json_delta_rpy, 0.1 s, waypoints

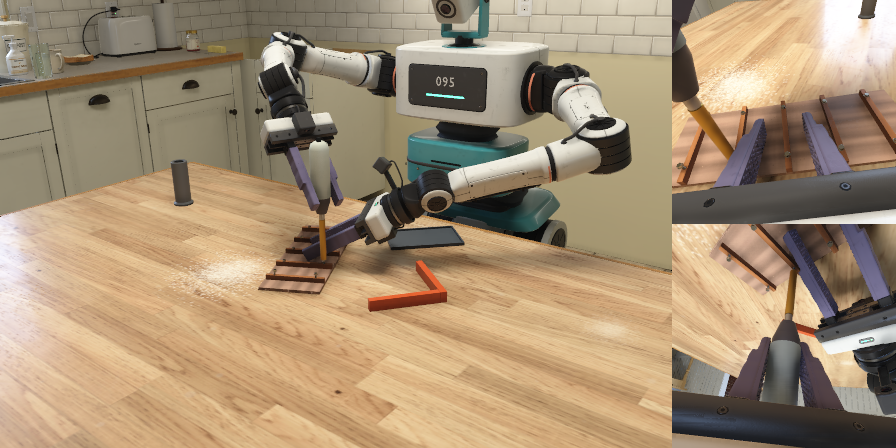R 635 61 906, 27 66 -70, -92 38 0, 35. L 592 -12 784, 41 -78 -47, -89 -46 0, 48. Base. Camera 1455 799 1275, -71 -62 -35, -65 76 -3

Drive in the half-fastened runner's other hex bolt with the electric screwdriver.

{"right": {"position": {"x": 0.1, "y": 0.0, "z": -8.6}, "rotation": {"roll": -0.3, "pitch": 0.4, "yaw": 0.1}, "grip": 0.00}, "left": {"position": {"x": -2.0, "y": 1.6, "z": -13.1}, "rotation": {"roll": 2.1, "pitch": 1.0, "yaw": -0.3}}, "base": {"forward": 0.4, "left": 0.0, "turn_left": 0.0}}
